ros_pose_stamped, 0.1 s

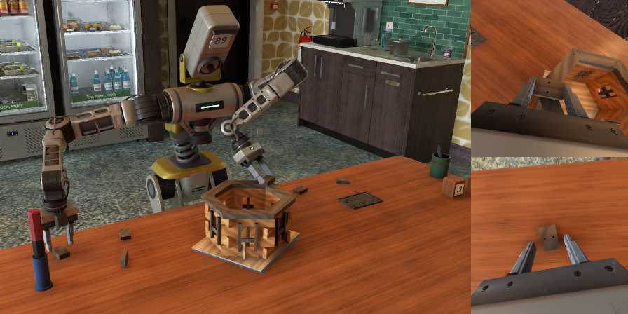R 245 -599 39, 0 0 -100, -16 99 0, 56. L 404 56 183, 65 31 -69, 45 -89 2, 55. Base. Camera 1688 -857 827, -80 49 -34, 52 85 1
right_pose: {position: {x: 0.2450, y: -0.5988, z: 0.0395}, orientation: {x: 0.082, y: -0.997, z: 0.002, w: 0.002}}
right_gripper: {position: 0.0562}
left_pose: {position: {x: 0.4035, y: 0.0562, z: 0.1829}, orientation: {x: -0.894, y: -0.217, z: -0.384, w: 0.082}}
left_gripper: {position: 0.0546}
base: {forward: 0.0000, left: 0.0000, turn_left: 0.000}

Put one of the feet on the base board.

right_pose: {position: {x: 0.2447, y: -0.5988, z: 0.0395}, orientation: {x: 0.082, y: -0.997, z: 0.002, w: 0.002}}
left_pose: {position: {x: 0.4033, y: 0.0560, z: 0.1804}, orientation: {x: -0.894, y: -0.217, z: -0.384, w: 0.082}}
left_gripper: {position: 0.0446}
